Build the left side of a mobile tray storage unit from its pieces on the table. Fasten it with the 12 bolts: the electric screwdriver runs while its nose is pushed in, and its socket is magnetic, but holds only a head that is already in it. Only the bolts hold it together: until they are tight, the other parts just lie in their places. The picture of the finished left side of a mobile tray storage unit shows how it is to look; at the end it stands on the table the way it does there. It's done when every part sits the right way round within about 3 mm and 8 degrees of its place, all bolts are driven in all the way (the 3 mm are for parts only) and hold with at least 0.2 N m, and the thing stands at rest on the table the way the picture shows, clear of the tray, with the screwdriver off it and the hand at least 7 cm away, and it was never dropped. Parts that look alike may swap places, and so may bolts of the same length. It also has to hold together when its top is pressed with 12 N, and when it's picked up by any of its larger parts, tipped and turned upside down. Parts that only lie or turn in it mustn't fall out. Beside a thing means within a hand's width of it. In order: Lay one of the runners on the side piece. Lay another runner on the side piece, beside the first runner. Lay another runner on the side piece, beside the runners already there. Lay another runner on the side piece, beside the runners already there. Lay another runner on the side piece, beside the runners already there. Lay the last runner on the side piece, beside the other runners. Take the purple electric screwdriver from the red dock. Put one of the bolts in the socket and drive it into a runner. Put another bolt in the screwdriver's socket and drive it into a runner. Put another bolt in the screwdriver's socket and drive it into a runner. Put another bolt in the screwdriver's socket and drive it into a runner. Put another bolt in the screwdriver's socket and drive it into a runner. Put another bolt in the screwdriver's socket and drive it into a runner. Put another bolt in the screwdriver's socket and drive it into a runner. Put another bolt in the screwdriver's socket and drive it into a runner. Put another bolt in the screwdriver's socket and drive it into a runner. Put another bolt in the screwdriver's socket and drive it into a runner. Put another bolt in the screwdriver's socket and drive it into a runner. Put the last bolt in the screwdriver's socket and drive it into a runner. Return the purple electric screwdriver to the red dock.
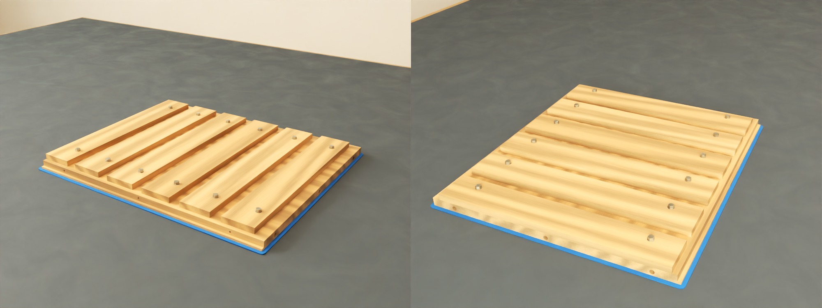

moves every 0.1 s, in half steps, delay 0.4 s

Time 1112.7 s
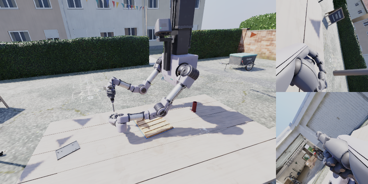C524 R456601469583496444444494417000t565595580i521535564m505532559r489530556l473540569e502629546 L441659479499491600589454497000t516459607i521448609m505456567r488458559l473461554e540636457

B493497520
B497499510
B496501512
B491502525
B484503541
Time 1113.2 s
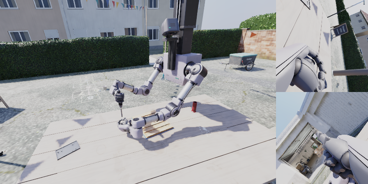C524 R473601455591496458458494409000t565595580i521535564m505532559r489530556l473540569e507629539 L457659463483491598588454511000t516459607i521448609m505456567r488458559l473461554e558636457

B479503554
Lt501499500 B476503564
B473503573
B472503576
B471503576
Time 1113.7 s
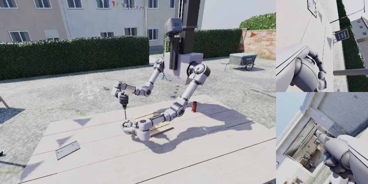C524 R487601445595496468468494405000t565595580i521535564m505532559r489530556l473540569e512629532 L471659451472491596586454521000t516459607i521448609m505456567r488458559l473461554e572636456

B472503573
B475503566
B479502558
B483502545
B488502532
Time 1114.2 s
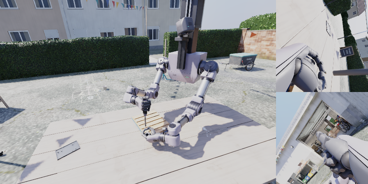C524 R528601427600496495494494400000t565595580i521535564m505532559r489530556l473540569e528629517 L510659429448491585578454543000t516459607i521448609m505456567r488458559l473461554e606636460

B494501518
hold
hold
hold
hold
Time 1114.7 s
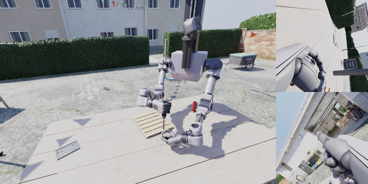C524 R552601423599496510509494401000t565595580i521535564m505532559r489530556l473540569e538629512 L534659421436491576570454554000t516459607i521448609m505456567r488458559l473461554e624636467

hold
hold
hold
hold
hold
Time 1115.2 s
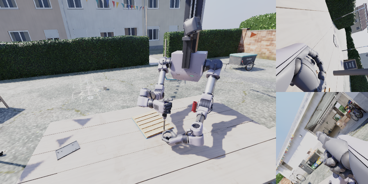C524 R551601422599496509509494401000t565595580i521535564m505532559r489530556l473540569e538629512 L533659421436491576571454554000t516459607i521448609m505456567r488458559l473461554e624636467

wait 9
Lt500499500
hold
hold
hold
hold
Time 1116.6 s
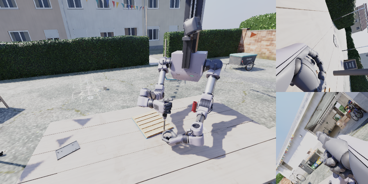C524 R551601422599496509509494401000t565595580i521535564m505532559r489530556l473540569e538629512 L533659421436491576570454554000t516459607i521448609m505456567r488458559l473461554e624636467

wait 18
Lt500498499i500503499
L500498500
L502498500500502500500
L502496500498504500500
L502496499498504500500
L500496498
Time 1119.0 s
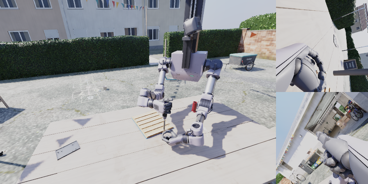C524 R551601422599496509509494401000t565595580i521535564m505532559r489530556l473540569e538629512 L533659421436491576570454554000t516459607i521449609m505456567r488458559l473461554e624636467

L502496499500504498500
hold
L502496499498504500500
L502496499
L502496499498502500500
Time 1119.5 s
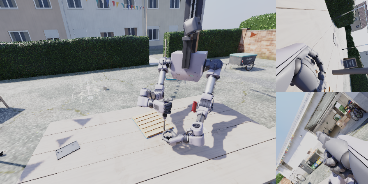C524 R551601422599496509509494401000t565595580i521535564m505532559r489530556l473540569e538629512 L534658421438492578572454553000t515459607i521449609m505456567r488458559l473461554e624635466

L500498500500502500500
hold
hold
hold
hold
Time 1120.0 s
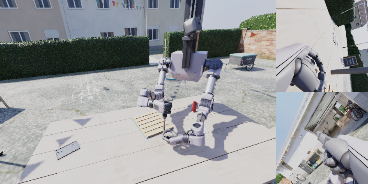C524 R551601422599496509509494401000t565595580i521535564m505532559r489530556l473540569e538629512 L534657421440493580573454551000t515459607i521449609m505456567r488458559l473461554e623634465

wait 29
L500500500500500498500
L500496500503502495500
L500492500508502494500
L498490500507502496500
L500490500
L500492500500500498500
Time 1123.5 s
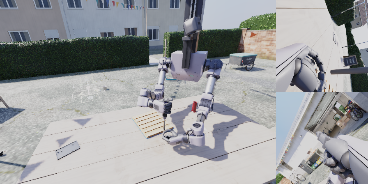C524 R551601422599496509509494401000t565595580i521535564m505532559r489530556l473540569e538629512 L534657421441493580572452549000t515459607i521449609m505456567r488458559l473461554e623634464

L500494498
L500494500
L500494500
L500496500
hold
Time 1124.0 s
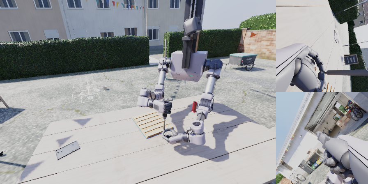C524 R551601422599496509509494401000t565595580i521535564m505532559r489530556l473540569e538629512 L534655421441492580571449548000t515459607i521449609m505456567r488458559l473461554e623634465

hold
L500498500
hold
hold
hold
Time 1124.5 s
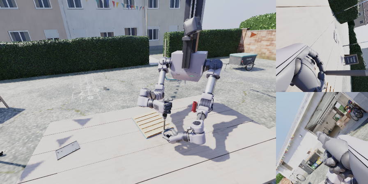C524 R551601422599496509509494401000t565595580i521535564m505532559r489530556l473540569e538629512 L534654421441492580571449548000t515459607i521449609m505456567r488458559l473461554e623634465

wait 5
L498502500
L500506498
L500512498
L500516498
L500514500
L500510500
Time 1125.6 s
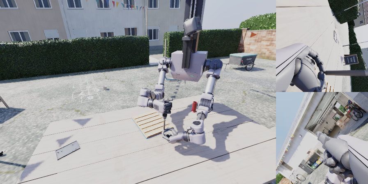C524 R551601422599496509509494401000t565595580i521535564m505532559r489530556l473540569e538629512 L534654421441492580572449548000t515459607i521449609m505456567r488458559l473461554e623634465

L500506500t501496499i500503498
Li500504498m500500499r500500499
Lt501495498i500505497r500500498l500500499
Lt501494497m500499498r500499498l500499498
Li499506496m500499498r500499498
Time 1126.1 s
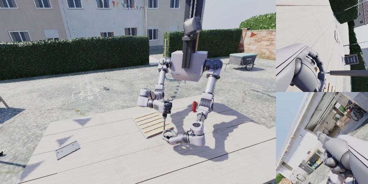C524 R551601422599496509509494401000t565595580i521535564m505532559r489530556l473540569e538629512 L534657421441492580571449548000t515459607i521449609m505456567r488458559l473461554e623633464

Lm500499498l500499498
Lm500500498r500500499
Lr500500499
Lm500500499
hold
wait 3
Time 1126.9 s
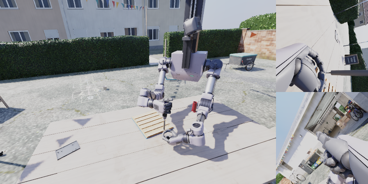C524 R551601422599496509509494401000t565595580i521535564m505532559r489530556l473540569e538629512 L534657421441492580571449548000t515458608i521449609m505455563r488457556l472460551e623633464

hold
hold
hold
hold
hold
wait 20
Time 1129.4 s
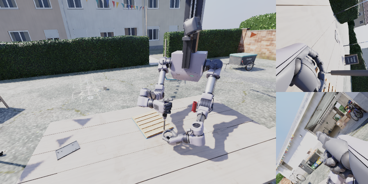C524 R551601422599496509509494401000t565595580i521535564m505532559r489530556l473540569e538629512 L534657421441492580571449548000t515458608i521449609m505455563r488457556l472460551e623633464

hold
hold
hold
hold
hold
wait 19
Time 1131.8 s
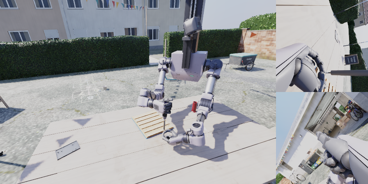C524 R551601422599496509509494401000t565595580i521535564m505532559r489530556l473540569e538629512 L534657421441492580571449548000t515458608i521449609m505455563r488457556l472460551e623633464

Li499505497
Lt501499499i500501498m500501504r500501503l500501503
Lt501505500i501494500m500501508r500501506l501502506
Lt500508501i501491501m500499508r500502509l500501506
Li501492501m500500506r500502507l500501505
Lm500501505l500501504
Lt500502500
Lr500500501
hold
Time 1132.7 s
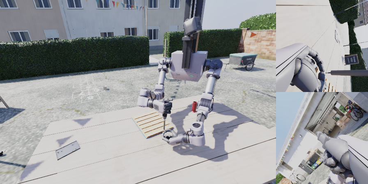C524 R551601422599496509509494401000t565595580i521535564m505532559r489530556l473540569e538629512 L534657421441492580571449548000t516464608i522443610m505455570r489459563l473461557e623633464

L505500497
L511502497
L518504494498500501500
R498502501 L516506494491500504500
R492506508500502502500 L510508494482500508500
R479514518500506502500 L501510496469498511500
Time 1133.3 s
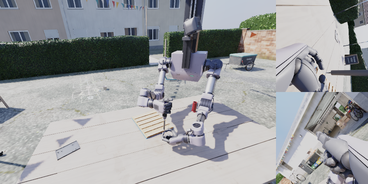C524 R551601422599496509509494401000t565595580i521535564m505532559r489530556l473540569e538629512 L535658421441492580571449548003t515467608i522440609m505457574r489460566l473462560e623634464

R464526530500508500500 L489510503457498514500
R449538541500512500500 L477510509446498518500
R436544550500514502500 L468510513441498521500
R433546554500516502500 L468512515439498522500
R435548556500514500500 L470512515437498522500
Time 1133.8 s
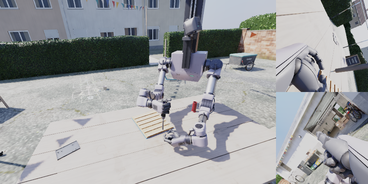C524 R546606427600496505505494400000t565595580i521535564m505532559r489530556l473540569e536632516 L536660420440508580575471559003t515467608i522440609m505457574r489460566l473462560e625635465

R443546550500512500500 L469514517437498522500
R458542537500510500500 L469514517439496522500
R473538524500508500500 L470512515441496523500
R486532513 L474512512446498520500
R495524505 L481512512457498514500
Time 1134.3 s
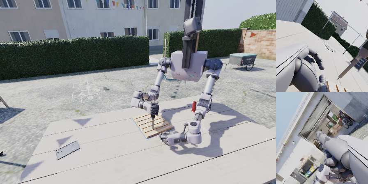C524 R531617439600496493493494400000t565595580i521535564m505532559r489530556l473540569e527640535 L529664423435534568575516564003t515467608i522440609m505457574r489460566l473462560e622638472

R498516500 L484506506470498511500
R500510500 L491504502482500506500
L496502499491500502500
R500500498
hold
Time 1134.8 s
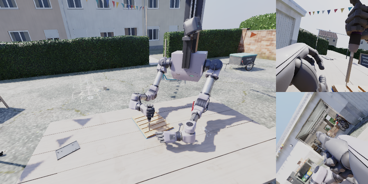C524 R527624442599496489489494401000t565595580i521535564m505532559r489530556l473540569e525642540 L523668426427548549568553551003t515467608i522440609m505457574r489460566l473462560e620639476

hold
hold
hold
hold
hold
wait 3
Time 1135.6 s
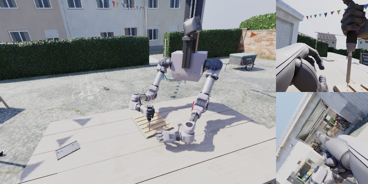C524 R527625442599496489489494401000t565595580i521535564m505532559r489530556l473540569e525642540 L522668426427549547568555549003t515467608i522440609m505457574r489460566l473462560e620639476

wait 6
R498504501
R495508503
R495510503
R498506501
R500504500
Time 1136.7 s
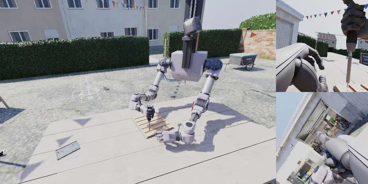C524 R527625442599496489489494401000t565595580i521535564m505532559r489530556l473540569e525642540 L522668426427549547568555549003t515467608i522440609m505457574r489460566l473462560e620639476

hold
R500502500
R498504500
hold
R500502500
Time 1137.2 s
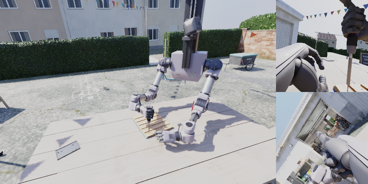C524 R527627443599496489489494401000t565595580i521535564m505532559r489530556l473540569e525642541 L522668426427549547568555549003t515467608i522440609m505457574r489460566l473462560e620639476

hold
hold
hold
hold
hold
